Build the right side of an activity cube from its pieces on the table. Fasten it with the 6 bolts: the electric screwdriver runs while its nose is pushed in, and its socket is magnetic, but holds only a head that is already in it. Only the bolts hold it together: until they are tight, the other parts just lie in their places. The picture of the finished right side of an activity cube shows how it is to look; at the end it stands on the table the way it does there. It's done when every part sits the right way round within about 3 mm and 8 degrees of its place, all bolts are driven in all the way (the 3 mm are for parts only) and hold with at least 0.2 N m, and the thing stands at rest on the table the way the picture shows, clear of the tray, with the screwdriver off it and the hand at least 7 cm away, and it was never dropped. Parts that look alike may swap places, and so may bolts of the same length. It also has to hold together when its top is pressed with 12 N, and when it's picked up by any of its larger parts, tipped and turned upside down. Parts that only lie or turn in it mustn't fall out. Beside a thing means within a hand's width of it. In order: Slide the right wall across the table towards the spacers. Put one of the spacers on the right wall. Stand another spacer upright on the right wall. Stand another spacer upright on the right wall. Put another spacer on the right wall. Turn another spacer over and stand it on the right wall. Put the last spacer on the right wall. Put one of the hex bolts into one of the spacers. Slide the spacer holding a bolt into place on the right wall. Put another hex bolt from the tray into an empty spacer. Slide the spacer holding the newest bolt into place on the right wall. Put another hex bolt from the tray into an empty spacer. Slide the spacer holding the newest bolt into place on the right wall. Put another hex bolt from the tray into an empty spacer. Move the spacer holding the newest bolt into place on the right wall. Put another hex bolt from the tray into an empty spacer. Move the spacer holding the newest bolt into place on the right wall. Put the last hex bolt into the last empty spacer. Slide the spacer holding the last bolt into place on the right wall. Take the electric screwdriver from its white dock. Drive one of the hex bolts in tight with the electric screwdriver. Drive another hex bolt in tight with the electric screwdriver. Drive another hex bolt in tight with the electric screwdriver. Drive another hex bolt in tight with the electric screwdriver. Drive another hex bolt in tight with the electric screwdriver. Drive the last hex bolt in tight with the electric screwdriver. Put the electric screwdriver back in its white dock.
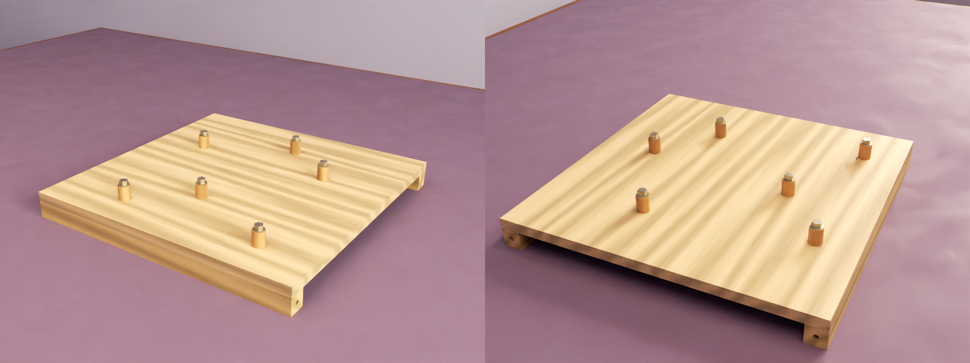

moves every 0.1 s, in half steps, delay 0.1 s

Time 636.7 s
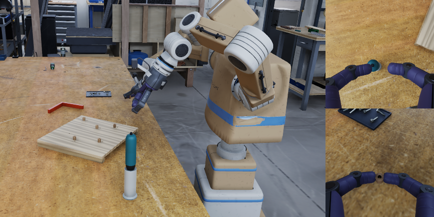C522 R458667709446564554571501571009t500487630i500512629e524591706 L484601494447585496492500600023t500520630i500481631e557545458

R452480418502496500500t500503499
R450482414500494498500e434486422
R450484414500494498500e438476416
R450480416500494500500e446474414
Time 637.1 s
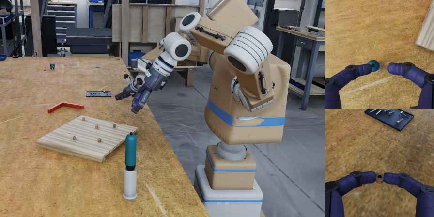C522 R447665692444565552568500573009t500487630i500512629e510588691 L484601494447585496493500600023t500520630i500481631e557545458

R452482416500494502500 Le496498500
R452484418500494500500
R450484418500494500500t500503498
R454494416500494500500
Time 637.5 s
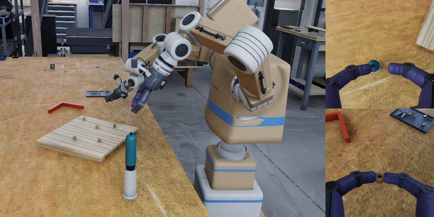C522 R436661675442564550565500576009t500487630i500512629e502586674 L484601494448585496492500600023t500520630i500481631e557545458

R452492414500494502500
R452494416500494502500
R452496418500494500500
R458498428500494500500
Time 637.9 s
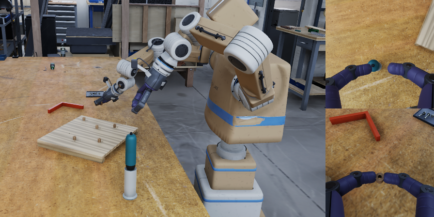C522 R426661657440564548562499578009t500487630i500512629e499588656 L484601494448585496492500600023t500520630i500481631e557545458

R466496440500494502500
R480498462
R490498478498496502500
hold
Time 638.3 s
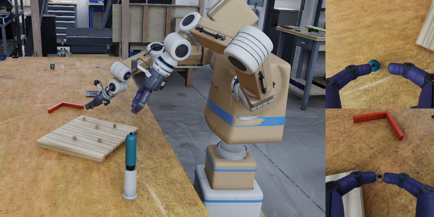C522 R419661645439564546560499580009t500487630i500512629e499591645 L484601493448585496493500600023t500520630i500481631e557545458

R500496502
hold
hold
hold
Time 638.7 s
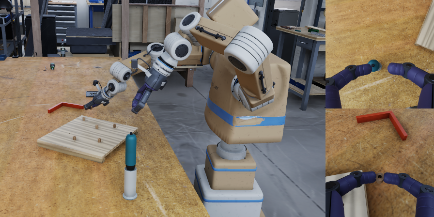C522 R419661645438564545559500581009t500487630i500512629e499591645 L484601494448585496493500600023t500520630i500481631e557545458

hold
R504498502
hold
B500500503
B500500515
B500500532
B499500548
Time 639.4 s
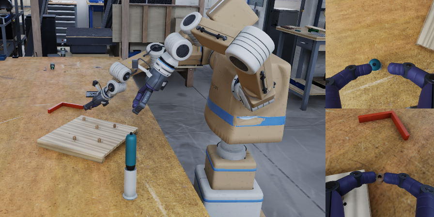C522 R417661640437564543557500582009t500487630i500512629e496591642 L487601491448585495490500599023t500520630i500481631e563545457

B499501559
B499501567
B499501569
B499501563
